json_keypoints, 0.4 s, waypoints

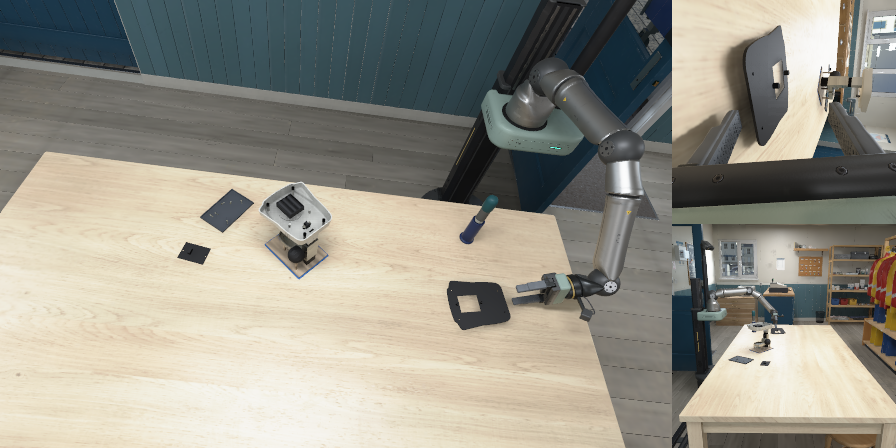R 708 -106 824, 12 -93 -34, 5 -34 94, 84. Base. Camera 1205 -692 1788, -57 4 -82, -7 99 9
{"arm": {"points": [693.5, 6.0, 864.7, 705.6, -88.6, 775.3, 710.7, -123.4, 872.8]}, "base": [0.0, 0.0, 0.000]}

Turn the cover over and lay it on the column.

{"arm": {"points": [698.0, -28.6, 854.6, 710.2, -122.9, 764.8, 715.3, -158.0, 862.8]}, "base": [0.0, -0.1, 0.000]}
